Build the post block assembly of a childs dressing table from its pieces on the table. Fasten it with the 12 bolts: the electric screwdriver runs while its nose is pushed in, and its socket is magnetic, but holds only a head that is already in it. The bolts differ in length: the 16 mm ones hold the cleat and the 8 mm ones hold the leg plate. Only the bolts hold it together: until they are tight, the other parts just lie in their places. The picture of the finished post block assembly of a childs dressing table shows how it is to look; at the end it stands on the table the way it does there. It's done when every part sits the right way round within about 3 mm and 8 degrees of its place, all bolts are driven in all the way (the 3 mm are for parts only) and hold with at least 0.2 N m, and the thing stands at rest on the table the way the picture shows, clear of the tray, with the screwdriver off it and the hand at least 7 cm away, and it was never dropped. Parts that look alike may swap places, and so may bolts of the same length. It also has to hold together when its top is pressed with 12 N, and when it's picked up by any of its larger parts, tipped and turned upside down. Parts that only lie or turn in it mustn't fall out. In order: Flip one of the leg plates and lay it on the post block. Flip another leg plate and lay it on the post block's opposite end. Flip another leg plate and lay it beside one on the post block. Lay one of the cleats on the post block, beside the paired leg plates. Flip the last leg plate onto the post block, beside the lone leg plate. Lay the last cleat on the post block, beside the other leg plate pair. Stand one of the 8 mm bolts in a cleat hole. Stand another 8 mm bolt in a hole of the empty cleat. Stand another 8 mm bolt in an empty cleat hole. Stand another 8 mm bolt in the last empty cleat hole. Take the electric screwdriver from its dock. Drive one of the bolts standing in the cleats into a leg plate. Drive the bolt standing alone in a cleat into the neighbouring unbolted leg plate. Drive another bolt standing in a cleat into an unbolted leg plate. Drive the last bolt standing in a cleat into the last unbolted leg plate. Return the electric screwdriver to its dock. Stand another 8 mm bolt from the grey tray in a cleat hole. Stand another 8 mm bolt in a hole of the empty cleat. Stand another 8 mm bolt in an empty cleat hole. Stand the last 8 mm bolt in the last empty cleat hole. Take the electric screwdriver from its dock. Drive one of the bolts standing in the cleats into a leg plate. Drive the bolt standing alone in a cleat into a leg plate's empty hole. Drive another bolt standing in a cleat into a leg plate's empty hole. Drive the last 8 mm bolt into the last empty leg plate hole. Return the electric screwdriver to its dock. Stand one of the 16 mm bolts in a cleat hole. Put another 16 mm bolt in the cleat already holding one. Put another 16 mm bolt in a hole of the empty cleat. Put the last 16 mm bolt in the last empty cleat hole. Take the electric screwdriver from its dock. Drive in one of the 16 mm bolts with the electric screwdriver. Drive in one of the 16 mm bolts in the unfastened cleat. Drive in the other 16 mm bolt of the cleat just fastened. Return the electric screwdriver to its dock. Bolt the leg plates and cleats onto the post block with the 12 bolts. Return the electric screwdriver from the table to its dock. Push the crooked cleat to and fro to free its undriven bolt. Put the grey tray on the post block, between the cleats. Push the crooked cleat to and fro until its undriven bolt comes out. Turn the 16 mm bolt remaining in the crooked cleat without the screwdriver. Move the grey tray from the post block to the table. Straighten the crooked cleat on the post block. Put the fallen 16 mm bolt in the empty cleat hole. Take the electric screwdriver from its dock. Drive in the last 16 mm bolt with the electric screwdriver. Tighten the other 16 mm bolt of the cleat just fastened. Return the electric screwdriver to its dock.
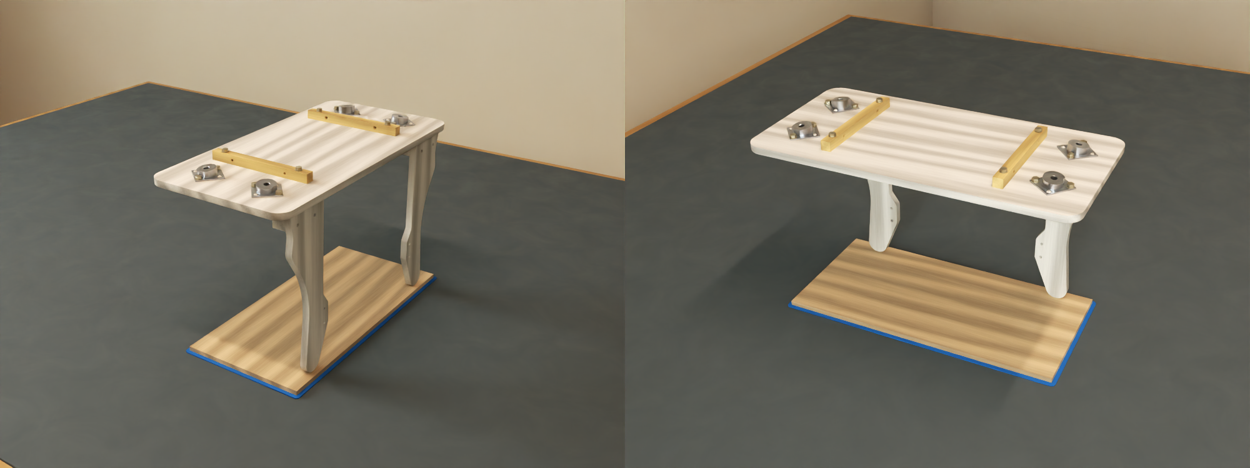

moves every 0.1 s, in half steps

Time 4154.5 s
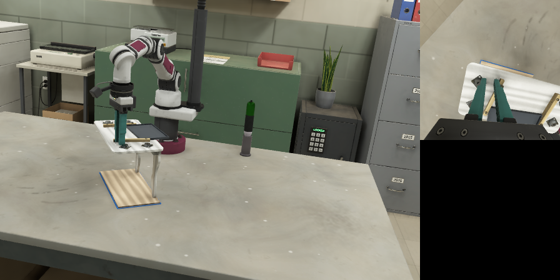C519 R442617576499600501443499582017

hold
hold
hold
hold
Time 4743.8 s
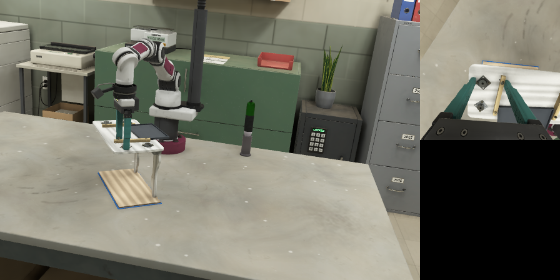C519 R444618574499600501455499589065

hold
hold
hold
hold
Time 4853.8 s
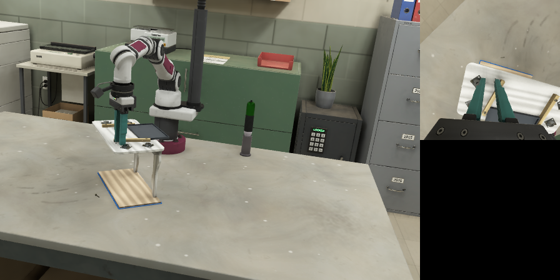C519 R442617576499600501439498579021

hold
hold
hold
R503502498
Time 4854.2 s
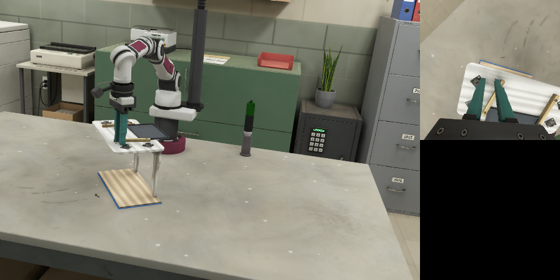C519 R442617576499600501439498579021

R502502499
hold
R500502500
hold
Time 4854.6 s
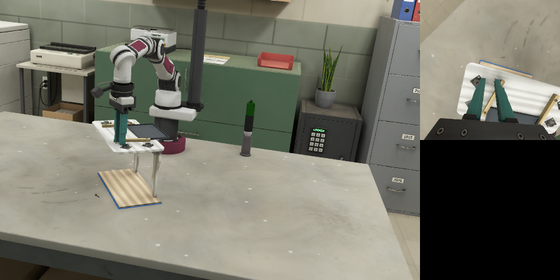C519 R442617576499600501439498580021

hold
hold
hold
hold
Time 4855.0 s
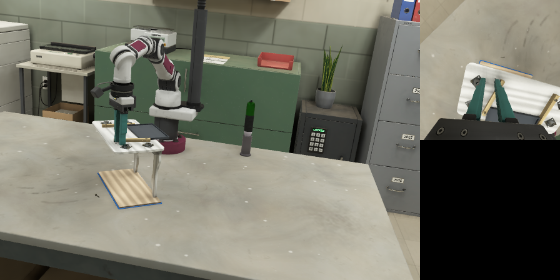C519 R442617576499600501439498580021

hold
hold
hold
hold
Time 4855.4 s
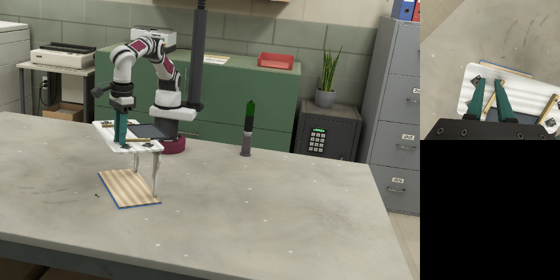C519 R442617576499600501439498580021

hold
hold
hold
hold
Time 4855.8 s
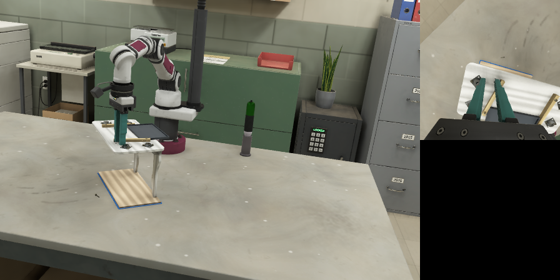C519 R442617576499600501439498580021

hold
hold
hold
hold
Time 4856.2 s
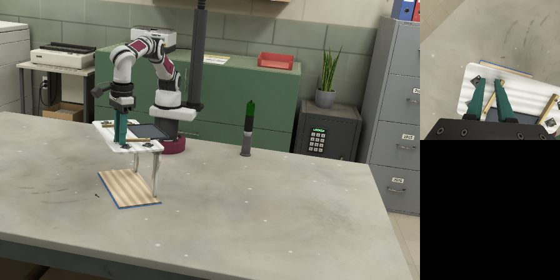C519 R442617576499600501439498580021

hold
hold
hold
hold
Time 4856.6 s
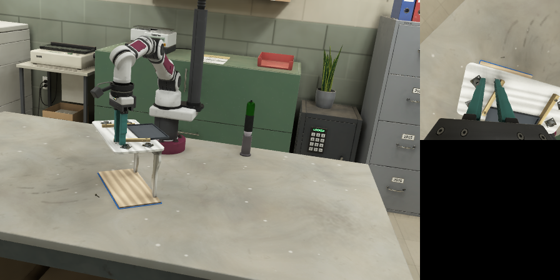C519 R442617576499600501439498580021

hold
hold
hold
hold
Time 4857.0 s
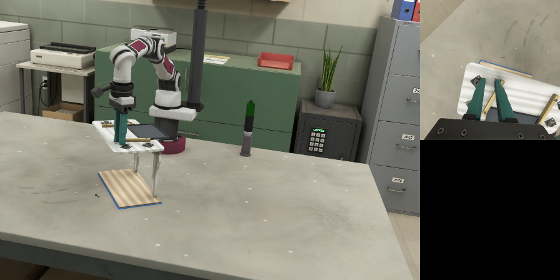C519 R442617576499600501439498580021

hold
hold
hold
hold
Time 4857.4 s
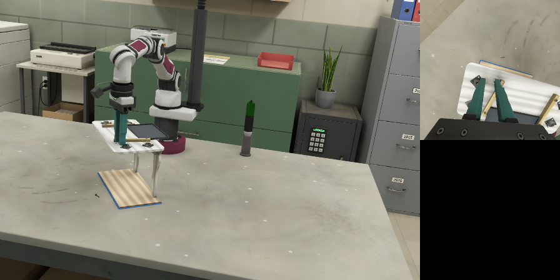C519 R442617576499600501439498580021

hold
hold
hold
hold
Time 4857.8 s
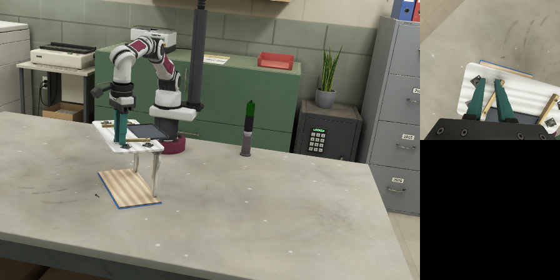C519 R442617576499600501439498580021

hold
hold
hold
hold
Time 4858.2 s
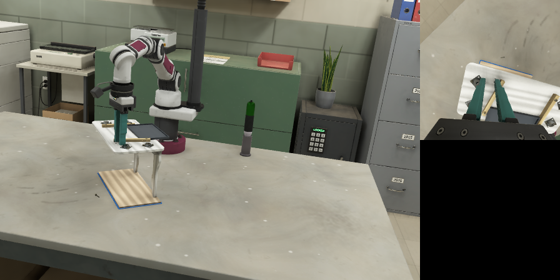C519 R442617576499600501439498580021

hold
hold
hold
hold
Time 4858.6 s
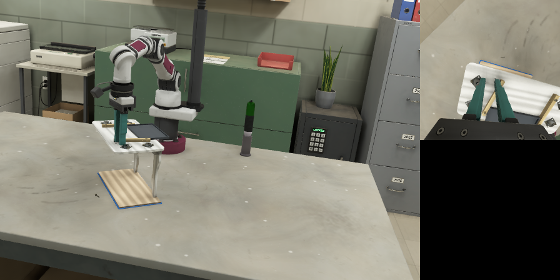C519 R442617576499600501439498580021

hold
hold
hold
hold
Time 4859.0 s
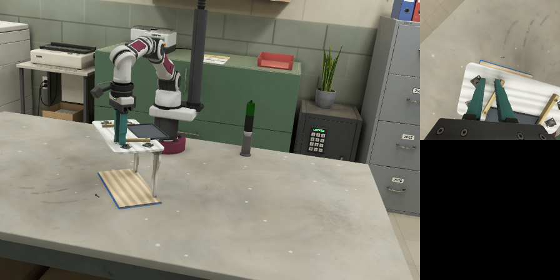C519 R442617576499600501439498580021

hold
hold
hold
hold
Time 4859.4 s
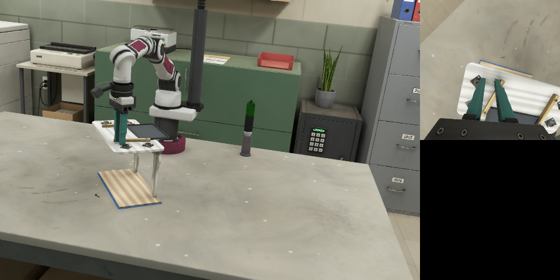C519 R442617576499600501439498580021

hold
hold
hold
R502502499500500500489
